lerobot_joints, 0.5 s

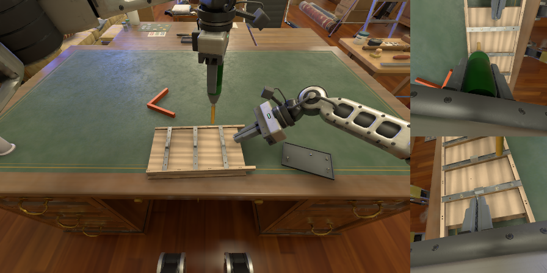R joints 53 49 -66 94 -67 59 -67, 443 -101 70, -4 78 -62, 100 5 0, 2. L joints 101 5 -89 67 -81 96 -38, 488 -22 228, 0 0 -100, -98 21 0, 37. Torso joints 355. Base. Head 0 50. Camera 117 0 464, 64 0 -77, 0 -100 0
{"right_j1.pos": 52.5, "right_j2.pos": 49.2, "right_j3.pos": -65.9, "right_j4.pos": 94.0, "right_j5.pos": -67.5, "right_j6.pos": 58.8, "right_j7.pos": -67.3, "right_grip.pos": 1, "left_j1.pos": 100.7, "left_j2.pos": 4.5, "left_j3.pos": -88.8, "left_j4.pos": 67.3, "left_j5.pos": -80.8, "left_j6.pos": 96.0, "left_j7.pos": -38.5, "left_grip.pos": 34, "t1.pos": 354.9, "forward.pos": 0.0, "left.pos": 0.0, "turn_left.pos": 0.0, "pan.pos": -0.1, "tilt.pos": 50.0}

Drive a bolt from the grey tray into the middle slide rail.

{"right_j1.pos": 47.3, "right_j2.pos": 40.5, "right_j3.pos": -59.4, "right_j4.pos": 87.1, "right_j5.pos": -54.6, "right_j6.pos": 60.4, "right_j7.pos": -78.7, "right_grip.pos": 0, "left_j1.pos": 105.3, "left_j2.pos": 18.4, "left_j3.pos": -86.6, "left_j4.pos": 85.9, "left_j5.pos": -75.6, "left_j6.pos": 99.2, "left_j7.pos": -32.7, "left_grip.pos": 0, "t1.pos": 355.0, "forward.pos": 0.0, "left.pos": 0.0, "turn_left.pos": 0.0, "pan.pos": 0.0, "tilt.pos": 50.0}
